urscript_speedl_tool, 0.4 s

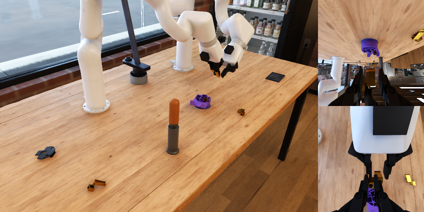R 262 467 1158, 33 87 36, 73 1 -69, 12. L 301 503 1171, -56 59 -59, 73 0 -69, 34. Camera 645, 0 51 86, 100 0 0

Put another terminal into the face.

speedl(in_tool([0.000, 0.000, 0.000, 0.00, 0.00, 0.00]), a=5) # right
rq_move(255) # right
speedl(in_tool([0.001, 0.000, -0.019, 0.00, 0.00, 0.00]), a=5) # left
rq_move(160) # left
